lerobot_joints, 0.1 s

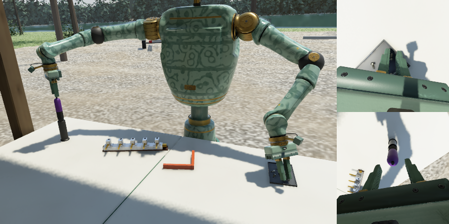R joints 79 77 -87 63 121 -94 44, 403 -640 267, 0 0 -100, -50 -86 0, 54. L joints 33 64 -77 91 38 -57 116, 381 469 31, 34 29 -89, 66 -75 1, 15. Torso joints 433. Base. Camera 1300 437 618, -84 -41 -35, -42 91 -4
{"right_j1.pos": 78.9, "right_j2.pos": 77.1, "right_j3.pos": -86.9, "right_j4.pos": 62.8, "right_j5.pos": 120.6, "right_j6.pos": -94.2, "right_j7.pos": 44.0, "right_grip.pos": 49, "left_j1.pos": 32.6, "left_j2.pos": 64.2, "left_j3.pos": -77.3, "left_j4.pos": 91.3, "left_j5.pos": 38.0, "left_j6.pos": -57.0, "left_j7.pos": 116.0, "left_grip.pos": 13, "t1.pos": 432.7, "forward.pos": 0.0, "left.pos": 0.0, "turn_left.pos": 0.0}

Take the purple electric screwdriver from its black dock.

{"right_j1.pos": 78.8, "right_j2.pos": 77.1, "right_j3.pos": -86.9, "right_j4.pos": 62.9, "right_j5.pos": 120.6, "right_j6.pos": -94.2, "right_j7.pos": 43.9, "right_grip.pos": 49, "left_j1.pos": 32.6, "left_j2.pos": 64.2, "left_j3.pos": -77.3, "left_j4.pos": 91.4, "left_j5.pos": 38.1, "left_j6.pos": -57.1, "left_j7.pos": 116.0, "left_grip.pos": 13, "t1.pos": 432.7, "forward.pos": 0.0, "left.pos": 0.0, "turn_left.pos": 0.0}
